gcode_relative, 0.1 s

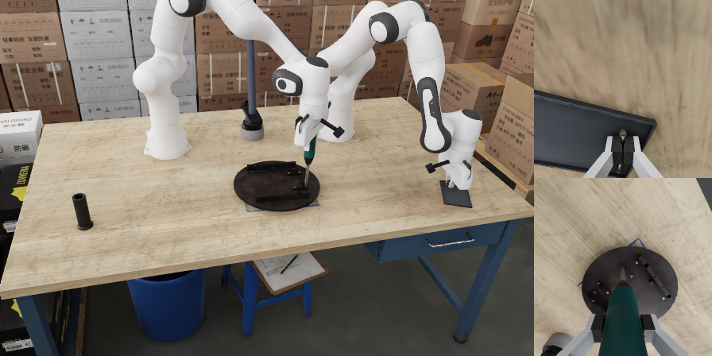R 452 87 204, 1 2 -100, 74 -67 0, 36. L 518 632 15, 0 0 -100, -99 17 0, 2. Camera 1710 -426 961, -80 23 -56, 26 97 4

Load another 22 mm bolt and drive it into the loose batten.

T1 G91 G1 X0.0 Y0.0 Z0.0 A0.0 B0.0 C0.0 S26.6
T2 G91 G1 X0.0 Y0.0 Z0.0 A0.0 B0.0 C0.0 S0.4
